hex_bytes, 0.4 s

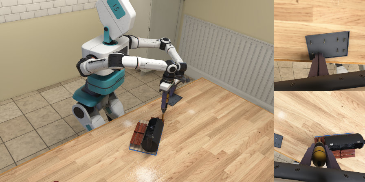R 223 904 1235, 0 100 0, -48 0 -88, 36. L 328 1077 1605, -14 98 11, -60 0 -80, 2. Base. Camera 1094, 3 55 83, 100 -6 0

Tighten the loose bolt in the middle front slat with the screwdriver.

800800800800800800CBE800800800800800800FFF800800800
